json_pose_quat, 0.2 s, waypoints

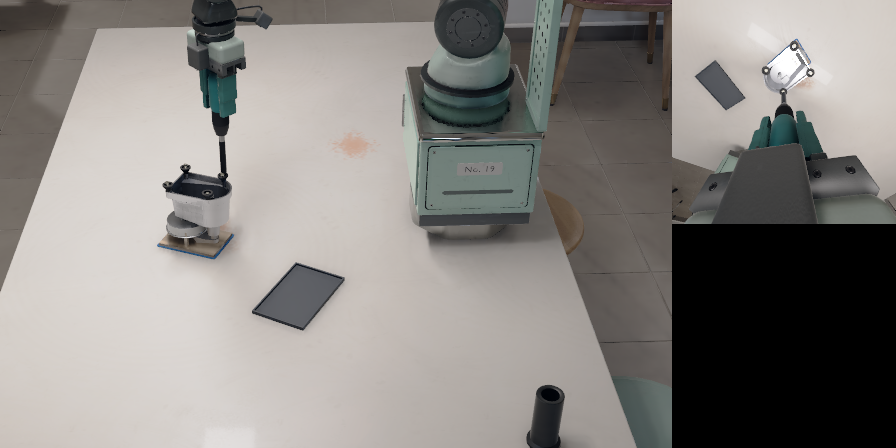R 428 57 269, 1 3 -100, 65 -76 -1, 35. Camera 282 1589 1091, -3 -82 -57, -100 4 -1
{"arm": {"position": [0.428, 0.057, 0.269], "rotation": [0.011, -0.939, -0.344, -0.010], "gripper": 0.035}}

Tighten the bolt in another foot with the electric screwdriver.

{"arm": {"position": [0.427, 0.056, 0.268], "rotation": [0.011, -0.939, -0.344, -0.006], "gripper": 0.000}}
